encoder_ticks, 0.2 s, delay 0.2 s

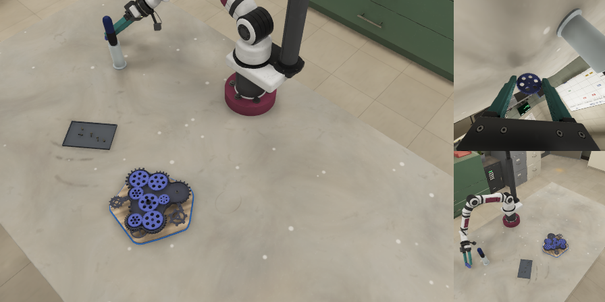R joints 94 61 90 79 58 -116, 141 -542 48, 72 -43 -54, 69 42 59, 55. Camera 731 574 1024, -42 -39 -82, -68 73 0
3123,2741,3076,2952,2703,724,55

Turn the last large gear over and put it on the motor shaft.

3117,2742,3051,2866,2713,350,52
